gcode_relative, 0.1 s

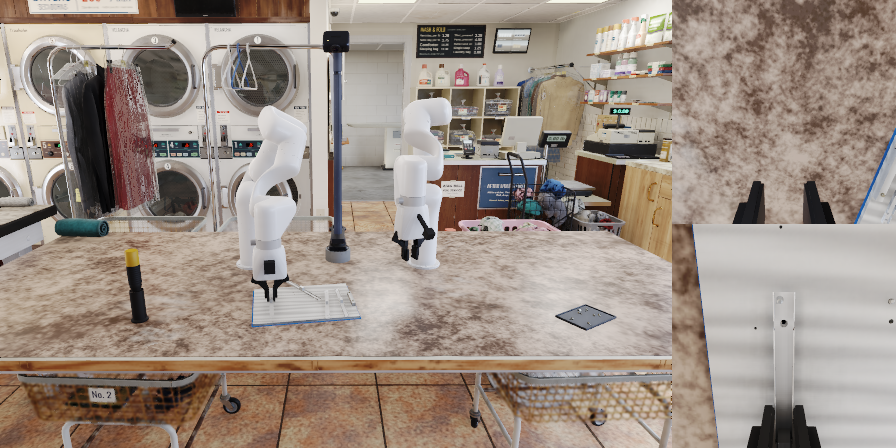R 433 -207 50, 0 0 -100, -15 99 0, 11. L 401 220 170, 0 0 -100, 39 -92 0, 26. Camera 1715 -6 627, -96 0 -27, 0 100 0

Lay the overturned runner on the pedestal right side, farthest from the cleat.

T1 G91 G1 X0.9 Y0.4 Z-5.5 A0.0 B0.0 C0.0 S0.4
